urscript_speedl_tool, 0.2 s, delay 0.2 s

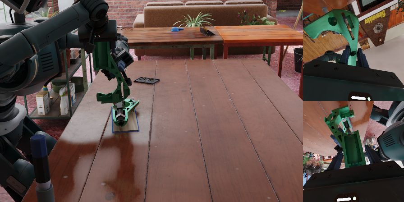R -166 260 1212, -5 71 70, -100 0 -7, 68. L -121 338 1227, 6 -1 -100, 80 -60 5, 24. Base. Camera 591, -1 34 94, 100 2 0

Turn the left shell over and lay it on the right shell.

speedl(in_tool([0.036, -0.001, -0.054, 0.01, 0.00, 0.02]), a=5) # right
rq_move(97) # right
speedl(in_tool([0.000, 0.000, 0.000, 0.00, 0.00, 0.00]), a=5) # left
rq_move(255) # left
set_base([0.000, 0.000, 0.00])
